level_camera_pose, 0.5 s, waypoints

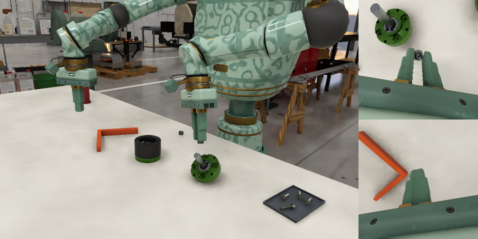R -304 265 855, 0 100 0, -96 0 26, 0. L 61 283 692, 8 97 -22, -40 24 88, 15. Base. Camera 367, 1 33 94, 100 -3 0
R424566464500600500404500526000 L515571423508597478460524588015 B500500500

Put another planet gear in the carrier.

R424566464499600500404500526000 L489567428509594468472533590000
